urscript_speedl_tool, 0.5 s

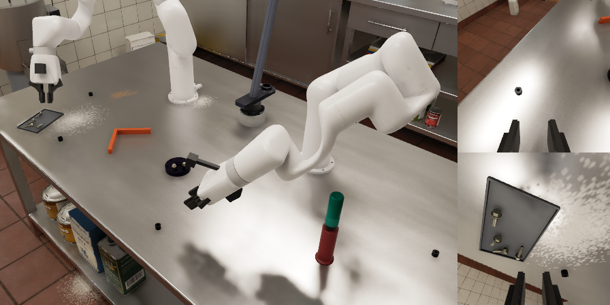R -679 757 1393, -3 89 -46, 100 4 2, 19. L -85 752 832, -70 69 18, 24 -1 97, 31. Camera 861, 0 59 81, 100 0 0

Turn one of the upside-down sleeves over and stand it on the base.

speedl(in_tool([0.060, -0.076, 0.011, 0.31, -0.16, 0.52]), a=5) # right
rq_move(202) # right
speedl(in_tool([-0.004, -0.014, 0.090, 0.43, 0.36, -0.32]), a=5) # left
rq_move(169) # left
